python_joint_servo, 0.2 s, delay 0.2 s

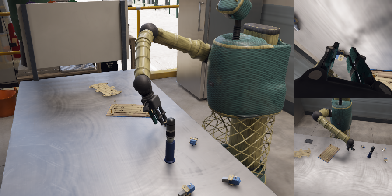R joints 115 0 61 83 -36 -75 31, 642 224 59, -40 3 -91, 47 -85 -23, 34. Torso joints 453. Base. Camera 1143 1455 750, -30 -87 -39, -94 33 -1
arm.servo_j([1.999, 0.006, 1.059, 1.450, -0.626, -1.314, 0.544])
arm.gripper.move(0.034)
torso.move(0.453)
base.move(0.000, 0.000, 0.000)

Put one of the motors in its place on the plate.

arm.servo_j([1.988, 0.006, 1.045, 1.474, -0.629, -1.282, 0.546])
